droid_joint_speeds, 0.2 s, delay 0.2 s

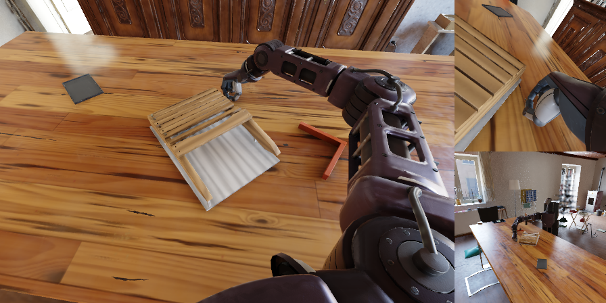R joints 78 54 -80 77 91 -50 6, 603 -254 9, -6 20 -98, 96 28 0, 0, tips 15 34 90, 16 45 91, 5 37 55, -8 35 49, -18 35 44. Torso joints 480. Base. Head -24 53. Camera 119 -33 432, 55 -24 -80, -41 -91 0

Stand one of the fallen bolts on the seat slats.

[0.21, -0.01, 0.09, 0.01, 0.02, -0.28, 0.06, 1.00, 0.000, 0.000, 0.000, 0.000, 0.000, 0.000, 0.000, -0.001, 0.005, 0.000, 0.000, 0.000, 0.000, 0.000, 0.000, 0.000, 0.000, 0.000, 0.00, 0.00, 0.00]
